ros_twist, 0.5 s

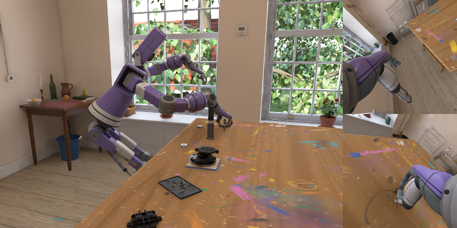R 659 -257 775, 0 0 -100, 100 -4 0, 0, tips 18 35 106, 19 58 107, 7 44 64, -10 41 57. L 561 291 1004, 0 0 -100, -97 26 0, 96, tips 15 11 123, 24 -102 125, 6 -104 125, -10 -40 65. Base. Camera 264 -1906 1256, 3 97 -22, 100 -4 -1

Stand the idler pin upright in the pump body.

right_twist: {linear: {x: -0.001, y: -0.002, z: 0.033}, angular: {x: 0.00, y: 0.00, z: 0.00}}
right_gripper: {position: 0.000}
right_thumb: {thumb_x: 0.000, thumb_y: 0.000, thumb_z: 0.000}
right_index: {index_x: 0.000, index_y: 0.000, index_z: 0.000}
right_middle: {middle_x: 0.000, middle_y: 0.002, middle_z: -0.001}
right_ring: {ring_x: 0.000, ring_y: 0.004, ring_z: -0.002}
left_twist: {linear: {x: 0.000, y: 0.000, z: 0.000}, angular: {x: 0.00, y: 0.00, z: 0.00}}
left_gripper: {position: 0.096}
left_thumb: {thumb_x: 0.000, thumb_y: 0.000, thumb_z: 0.000}
left_index: {index_x: 0.000, index_y: 0.000, index_z: 0.000}
left_middle: {middle_x: 0.000, middle_y: 0.000, middle_z: 0.000}
left_ring: {ring_x: 0.000, ring_y: 0.000, ring_z: 0.000}
cmd_vel: {linear: {x: 0.000, y: 0.000}, angular: {z: 0.000}}
